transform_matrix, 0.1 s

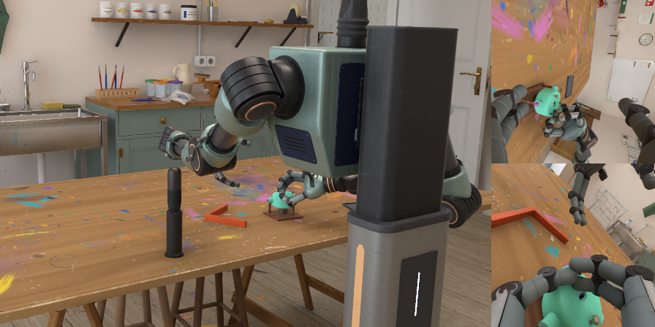R 518 -191 83, 80 54 -27, 56 -49 67, 0, tips 0 -4 128, 12 4 129, -12 5 130. L 617 -118 154, -10 -93 -35, -1 -35 94, 110, tips 0 64 146, 12 -63 147, -12 -63 147. Base. Camera -908 937 553, 80 -56 -21, -57 -82 3
right matrix: -0.232 0.560 0.795 0.518 0.681 -0.490 0.544 -0.191 0.694 0.668 -0.268 0.083; gripper: 0.000; thumb: 0.000 -0.004 0.128; index: 0.012 0.004 0.129; middle: -0.012 0.005 0.130
left matrix: 0.995 -0.011 -0.096 0.617 -0.094 -0.352 -0.931 -0.118 -0.024 0.936 -0.351 0.154; gripper: 0.110; thumb: 0.000 0.064 0.146; index: 0.012 -0.063 0.147; middle: -0.012 -0.063 0.147
base: 0.000 0.000 0.000

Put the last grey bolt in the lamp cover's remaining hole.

right matrix: -0.287 0.508 0.812 0.517 0.639 -0.531 0.557 -0.192 0.714 0.679 -0.172 0.082; thumb: 0.000 -0.004 0.127; index: 0.012 0.005 0.129; middle: -0.012 0.004 0.129
left matrix: 0.995 -0.010 -0.096 0.617 -0.094 -0.352 -0.931 -0.118 -0.024 0.936 -0.351 0.154
